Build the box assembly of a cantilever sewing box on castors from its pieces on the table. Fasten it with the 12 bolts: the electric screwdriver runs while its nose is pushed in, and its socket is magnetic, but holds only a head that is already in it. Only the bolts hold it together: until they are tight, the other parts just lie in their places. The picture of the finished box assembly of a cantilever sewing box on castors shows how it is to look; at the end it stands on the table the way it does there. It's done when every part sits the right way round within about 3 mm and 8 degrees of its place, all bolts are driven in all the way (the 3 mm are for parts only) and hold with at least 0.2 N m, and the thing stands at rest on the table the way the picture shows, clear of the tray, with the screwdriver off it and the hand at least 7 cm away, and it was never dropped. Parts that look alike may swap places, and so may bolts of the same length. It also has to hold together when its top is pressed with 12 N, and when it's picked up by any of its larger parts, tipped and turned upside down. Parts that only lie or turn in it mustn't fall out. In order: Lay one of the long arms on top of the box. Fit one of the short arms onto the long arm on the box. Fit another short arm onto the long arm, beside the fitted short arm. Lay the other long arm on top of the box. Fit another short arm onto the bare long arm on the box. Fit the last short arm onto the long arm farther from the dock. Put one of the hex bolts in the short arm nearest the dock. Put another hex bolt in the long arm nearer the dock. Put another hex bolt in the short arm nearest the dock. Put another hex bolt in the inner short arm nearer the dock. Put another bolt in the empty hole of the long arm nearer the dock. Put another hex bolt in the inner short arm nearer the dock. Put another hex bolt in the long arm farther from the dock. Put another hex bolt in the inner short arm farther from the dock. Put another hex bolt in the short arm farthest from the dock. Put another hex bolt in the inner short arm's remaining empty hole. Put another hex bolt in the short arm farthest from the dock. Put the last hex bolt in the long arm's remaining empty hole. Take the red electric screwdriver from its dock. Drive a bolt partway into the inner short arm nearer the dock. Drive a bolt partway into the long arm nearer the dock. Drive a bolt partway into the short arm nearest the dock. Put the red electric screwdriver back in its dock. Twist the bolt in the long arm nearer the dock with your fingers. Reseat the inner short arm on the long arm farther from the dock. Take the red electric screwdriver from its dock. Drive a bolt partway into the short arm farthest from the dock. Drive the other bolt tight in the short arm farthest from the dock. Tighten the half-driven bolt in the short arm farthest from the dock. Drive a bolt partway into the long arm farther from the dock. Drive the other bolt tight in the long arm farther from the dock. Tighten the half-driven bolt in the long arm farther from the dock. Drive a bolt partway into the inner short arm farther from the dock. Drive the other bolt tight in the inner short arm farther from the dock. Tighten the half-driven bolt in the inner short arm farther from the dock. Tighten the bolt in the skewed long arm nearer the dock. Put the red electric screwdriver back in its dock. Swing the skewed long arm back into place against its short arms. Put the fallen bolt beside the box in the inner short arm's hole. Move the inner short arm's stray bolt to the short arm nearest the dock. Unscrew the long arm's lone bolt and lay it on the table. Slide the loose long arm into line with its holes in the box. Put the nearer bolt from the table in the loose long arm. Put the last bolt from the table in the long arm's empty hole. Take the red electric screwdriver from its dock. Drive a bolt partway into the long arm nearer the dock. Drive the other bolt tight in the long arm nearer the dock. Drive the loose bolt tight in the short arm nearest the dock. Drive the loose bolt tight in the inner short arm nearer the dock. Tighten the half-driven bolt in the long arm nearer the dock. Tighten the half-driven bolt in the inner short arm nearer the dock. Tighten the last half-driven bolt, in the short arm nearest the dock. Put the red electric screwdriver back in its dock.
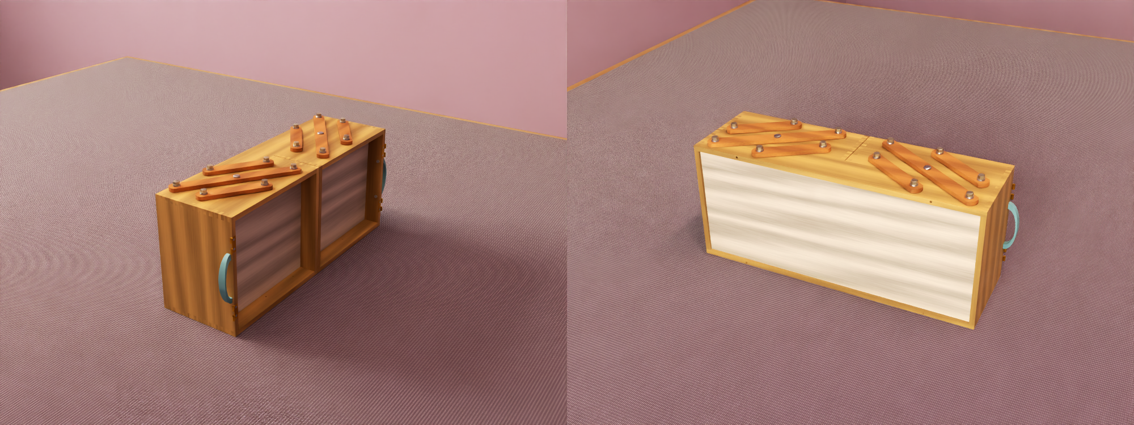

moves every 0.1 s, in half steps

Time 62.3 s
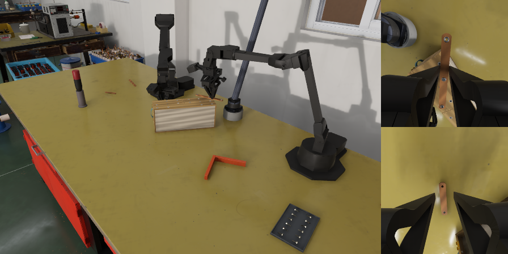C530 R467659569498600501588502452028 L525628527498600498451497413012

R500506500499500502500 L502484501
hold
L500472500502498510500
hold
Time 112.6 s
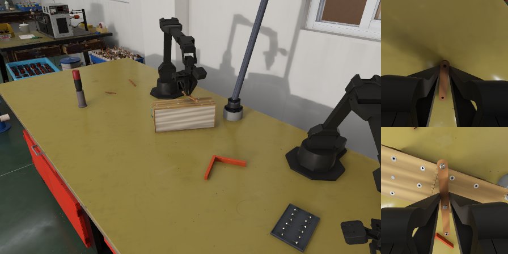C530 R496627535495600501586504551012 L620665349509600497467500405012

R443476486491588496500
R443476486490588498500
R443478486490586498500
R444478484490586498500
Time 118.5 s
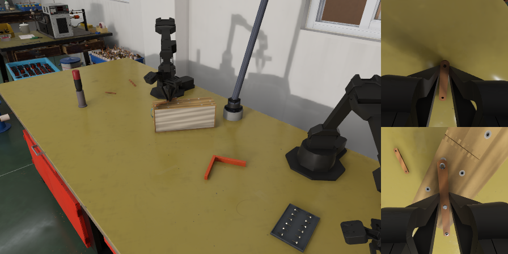C530 R475632531496600501573503432012 L620665349509600497467500406012

R515500505493498501500
R511500500
R509498500496498500500
R507498499
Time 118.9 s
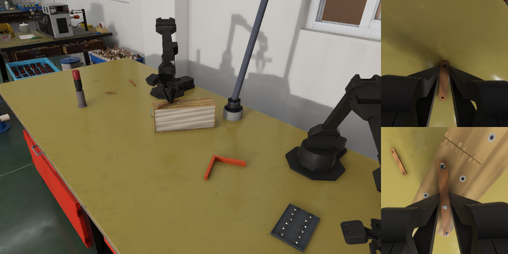C530 R476635532495600500573503432012 L620665349509600497467500406012

hold
R505494498498500499500
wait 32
R505494498498500499515 L495490496
R505494498498500499506 L496480494
L496464494494502499500
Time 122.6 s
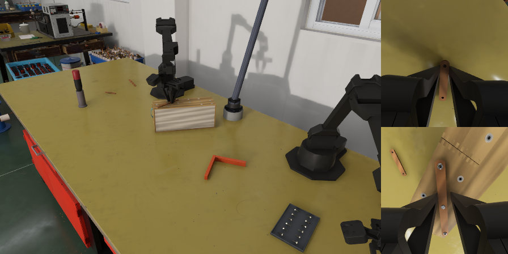C530 R477635532496600500574503432017 L620665349509600497467500406012

R502486496496500500500 L491448500493500501500
R501474494494500499500 L483434508494500504500
R499460493492500499500 L471426522493500510500
R497448492491500496500 L456428540495500515500
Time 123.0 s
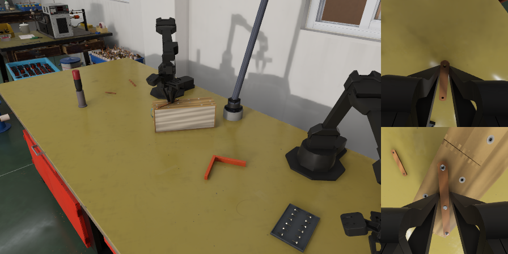C530 R477635532496600500574504432018 L619659351507600497468500405012

R496436489490496487500 L441432559497498523500
R494428489492492479508 L428436577499498528500
R493426486492488464500 L420442591501496533500
R494426484492486450500 L414448600504494535500
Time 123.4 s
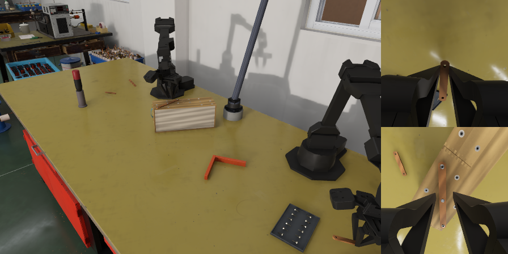C530 R477629532508600501577494437026 L608653364492600500471497404012

R497424483487484435500 L412452603506492536500
R497420481483482425500 L409454606509492535500
R500416480473484418500 L407454610511492535500
R504418480463490416500 L409454611513490534500
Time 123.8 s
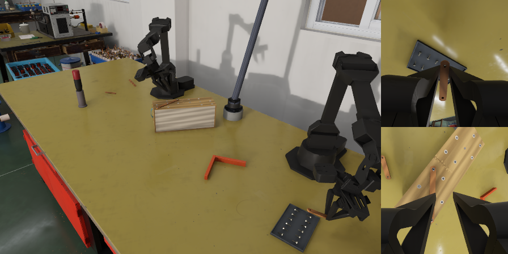C530 R477619530547588497574459447026 L595648381474596506475499403012

R505422478453498418500 L411456611516490533500
R507428479447506422500 L412458610519490530500
R505428478440516427500 L414460610522492529500
R506428476435524434500 L411462611524492530500
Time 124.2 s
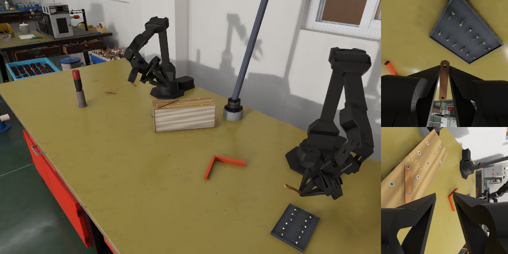C530 R478612526578558476547420462026 L582643398459590515481508402012

R504432476432534441500 L413460612525494528500
R503436473431544448500 L413458612527492527500
R505444469438548457500 L413456612528494526500
R507452466446548465500 L411456611531494525500
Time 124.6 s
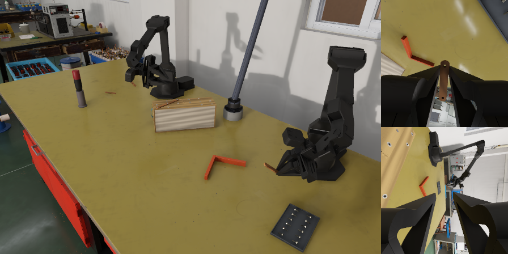C530 R479606521581522445517402487026 L569638416447580527483521404012

R511458465457542474500 L411456611532494521500
R520458470466532483500 L413454612533494519500
R524460476474522489500 L415454613536494518500
R523464484 L415456613536494518500
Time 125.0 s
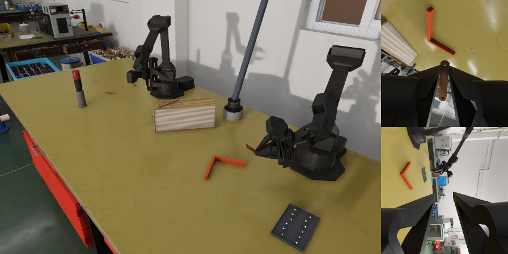C530 R481604516571505430507400501026 L555633433439569539484538409012

R517468492 L415456611537494514500
L412452610538496513500
L409448611541496512500
L406446612541496512500
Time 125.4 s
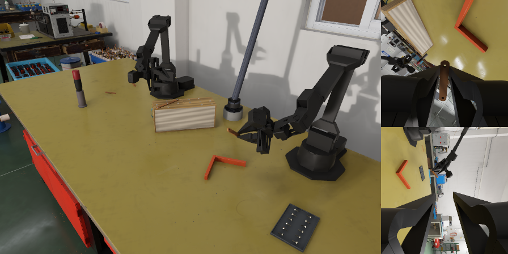C530 R482603515570503428506400501026 L544628448435557550484554417012

L406446613542496508500
L405442611542498508500
L404440613543498506500
L406440613545498502500
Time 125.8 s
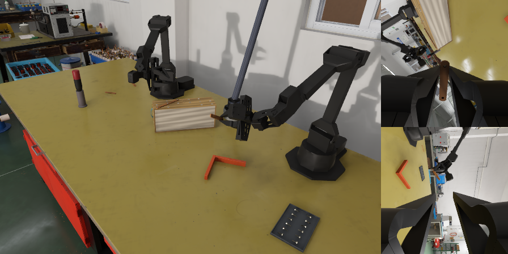C530 R482603515570503428506400501026 L528621469433541562484574434012

L409442615544500500500
L412442614545500498500
L413442612545500496500
L412444610546500494500
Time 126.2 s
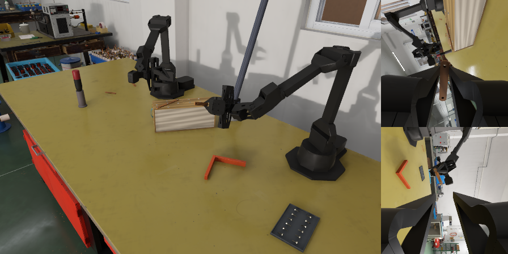C530 R482603515570503428506400501026 L515615487434528570488588454012

L412444610547502493500
L411444611546502490500
L414446609542502490500
L419448604536502492500
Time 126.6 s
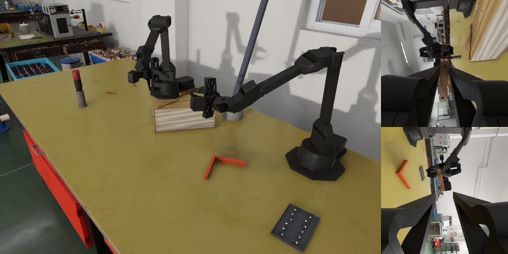C530 R482603515570503428506400501026 L502610503437516576496597476012

L431452592531502494500
L440456576525502498500
L454460558517502501500
L466466542510500502500
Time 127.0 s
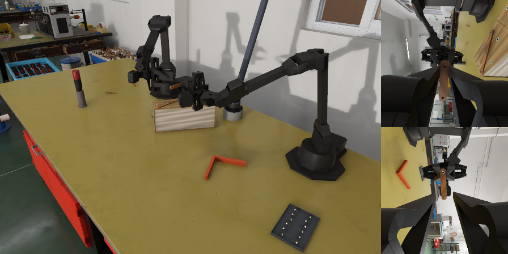C530 R482603515570503428506400501026 L493607515438509578499599488012

L477468527
L486472516
hold
hold
hold
